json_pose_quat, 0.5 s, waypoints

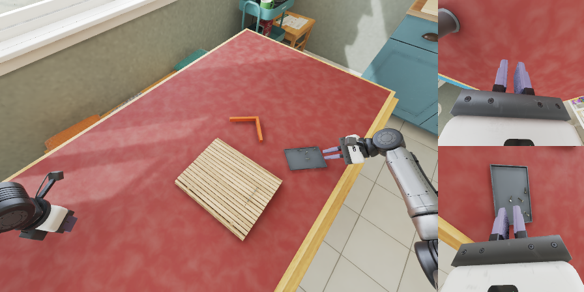R 580 -411 66, 17 69 -70, 93 12 35, 12. L 330 420 129, 0 0 -100, -15 -99 0, 16. Base. Head 0 58. Camera 229 0 681, 54 0 -84, 0 -100 0
{"right": {"position": [0.580, -0.411, 0.066], "rotation": [0.155, -0.560, -0.733, -0.355], "gripper": 0.012}, "left": {"position": [0.330, 0.420, 0.129], "rotation": [0.000, -0.997, 0.077, 0.000], "gripper": 0.016}, "base": [0.000, 0.000, 0.000], "head": [-0.004, 1.006]}

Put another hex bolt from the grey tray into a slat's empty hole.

{"right": {"position": [0.578, -0.417, 0.046], "rotation": [0.300, -0.685, -0.532, -0.398]}, "head": [-0.007, 1.006]}
